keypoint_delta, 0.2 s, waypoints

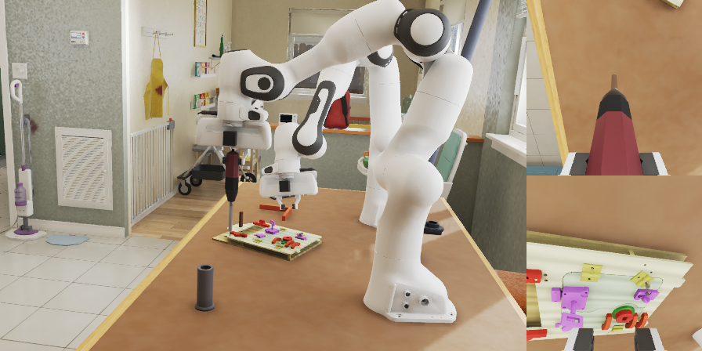R 108 482 1719, 7 94 -34, 94 -17 -30, 30. L -71 262 1371, 0 100 0, 99 1 -16, 34. Camera 590, 1 22 98, 100 -4 0

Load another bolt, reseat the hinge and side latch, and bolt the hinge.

R513499473494502514500513536 L500499494466501505534501494
